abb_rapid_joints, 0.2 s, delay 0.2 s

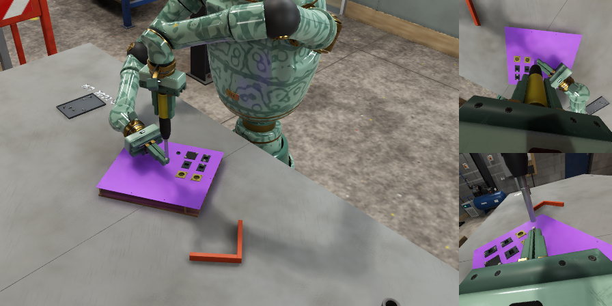R joints 48 21 -64 71 -64 52 -107, 492 58 82, 0 98 -20, 100 0 0, 2. L joints 128 17 -121 93 143 -82 109, 495 75 262, -1 0 -100, 39 -92 0, 30. Torso joints 304. Base. Camera 1139 922 972, -57 -53 -63, -71 71 4
T_ROB_R: MoveAbsJ [48.5,20.5,-63.8,71.4,-64.5,52.1,-107.4], vmax, fine, tool0;
T_ROB_R: g_MoveTo 1.6;
T_ROB_L: MoveAbsJ [127.7,16.9,-120.9,92.9,142.7,-82.3,109.2], vmax, fine, tool0;
T_ROB_L: g_MoveTo 29.8;
Set_torso [303.5];
Set_base [0.0,0.0,0.0];

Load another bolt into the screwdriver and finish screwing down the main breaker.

T_ROB_R: g_MoveTo 0.0;
T_ROB_L: MoveAbsJ [127.1,15.9,-120.9,93.0,142.0,-81.3,110.1], vmax, fine, tool0;
T_ROB_L: g_MoveTo 20.0;
Set_base [0.0,-0.1,0.0];
